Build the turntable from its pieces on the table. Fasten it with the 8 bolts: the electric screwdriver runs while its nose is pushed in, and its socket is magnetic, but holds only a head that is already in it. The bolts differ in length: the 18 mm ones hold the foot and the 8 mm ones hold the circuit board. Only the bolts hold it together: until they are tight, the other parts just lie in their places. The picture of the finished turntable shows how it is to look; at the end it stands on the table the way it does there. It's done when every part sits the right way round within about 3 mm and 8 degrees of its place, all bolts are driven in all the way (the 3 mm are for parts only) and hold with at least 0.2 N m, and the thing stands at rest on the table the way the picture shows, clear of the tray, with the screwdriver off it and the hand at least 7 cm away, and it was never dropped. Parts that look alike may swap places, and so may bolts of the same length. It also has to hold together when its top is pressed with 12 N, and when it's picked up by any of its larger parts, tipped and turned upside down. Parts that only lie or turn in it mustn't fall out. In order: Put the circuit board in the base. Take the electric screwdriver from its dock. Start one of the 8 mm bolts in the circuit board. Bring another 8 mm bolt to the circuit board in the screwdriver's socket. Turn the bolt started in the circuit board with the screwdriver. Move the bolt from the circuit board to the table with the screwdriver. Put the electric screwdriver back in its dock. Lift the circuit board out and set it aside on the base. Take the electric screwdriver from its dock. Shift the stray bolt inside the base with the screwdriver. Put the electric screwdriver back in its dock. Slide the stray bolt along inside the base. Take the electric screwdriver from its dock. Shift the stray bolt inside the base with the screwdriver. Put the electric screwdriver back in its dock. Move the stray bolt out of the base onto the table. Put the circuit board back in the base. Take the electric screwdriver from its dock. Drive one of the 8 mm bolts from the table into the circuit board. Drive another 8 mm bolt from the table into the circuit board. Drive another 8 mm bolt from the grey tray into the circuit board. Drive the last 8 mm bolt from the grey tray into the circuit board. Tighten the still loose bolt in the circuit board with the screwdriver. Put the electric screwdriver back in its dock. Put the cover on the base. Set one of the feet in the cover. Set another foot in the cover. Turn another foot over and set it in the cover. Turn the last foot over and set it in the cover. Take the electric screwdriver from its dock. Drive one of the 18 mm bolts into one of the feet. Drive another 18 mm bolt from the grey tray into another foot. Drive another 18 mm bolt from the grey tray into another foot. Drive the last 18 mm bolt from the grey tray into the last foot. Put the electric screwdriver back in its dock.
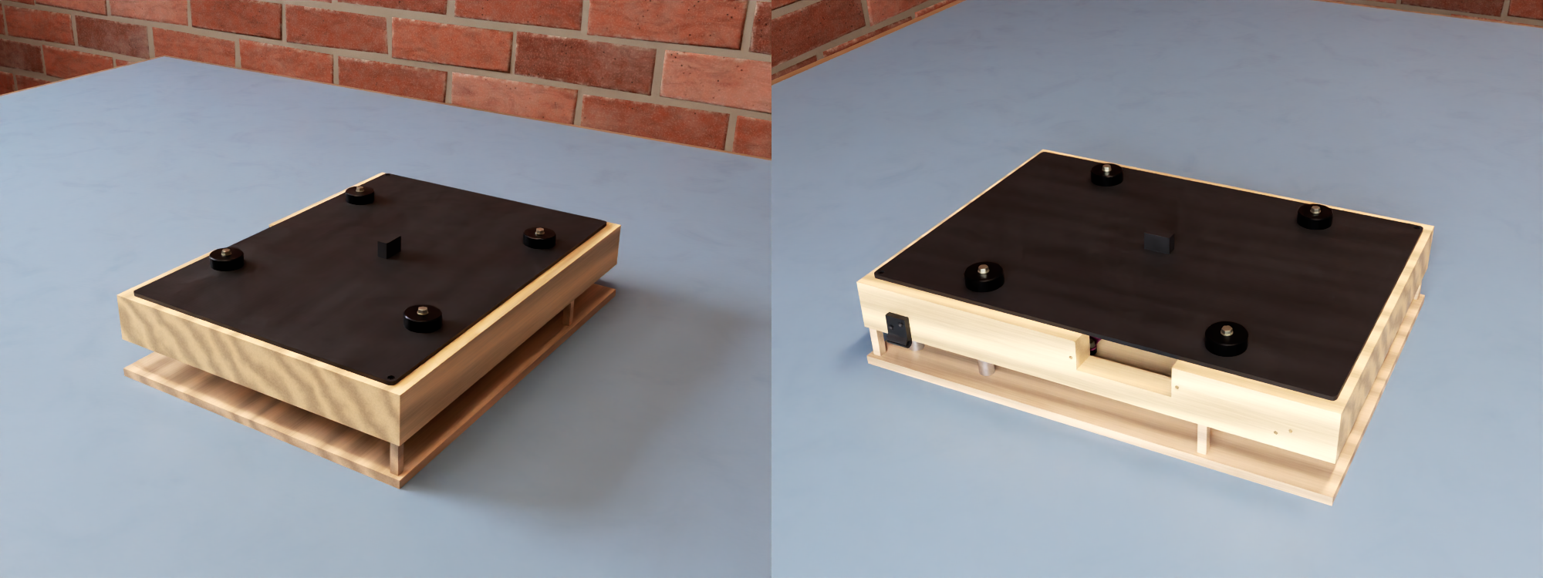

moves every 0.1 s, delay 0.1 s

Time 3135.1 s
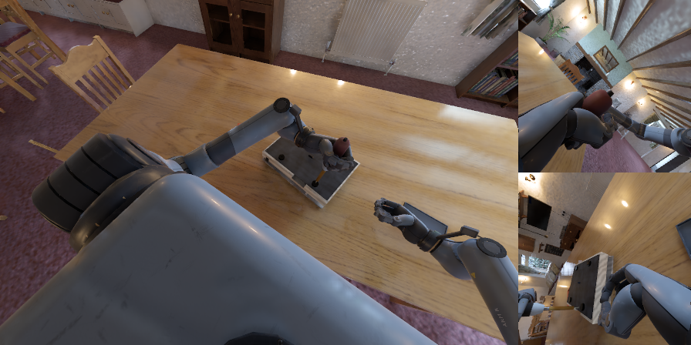C562 R590635290405500532527555579000t517539608i524550609m506544572r487541564e603586176 L551594300510498401401501490000t538442605i524463570m506464570r488468564e442609305 E535562

Li500491486m501492489r500490491
Li500491486m501492489r500490491
Li500491486m501492489r500490491
Li500491486m501492489r500490491
Li500491486m501492489r500490491
Li500491486m501492489r500490491
Li500491486m501492489r500490491
Li500491486m501492489r500490490
Li500491486m501492488r500490490
Li500491486m501492488r500490490
Li500491486m501492489r500490491
